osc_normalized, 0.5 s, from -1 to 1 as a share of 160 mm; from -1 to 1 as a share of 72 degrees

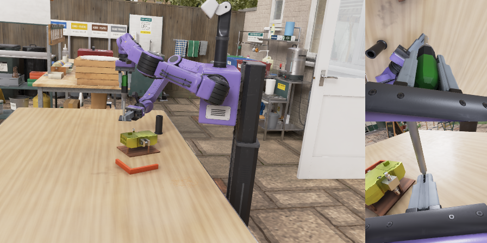R 507 -37 868, 34 93 -16, 94 -35 0, 2. L 511 -25 1040, 0 0 -100, 98 19 0, 32. Base. Camera 132 1656 1320, 4 -97 -25, -100 -6 7

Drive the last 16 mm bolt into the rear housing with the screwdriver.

[0.000, 0.000, 0.000, 0.000, 0.000, 0.000, 0.94, -0.004, -0.004, -0.009, 0.000, 0.000, 0.281, 0.44, 0.000, 0.000, 0.000]
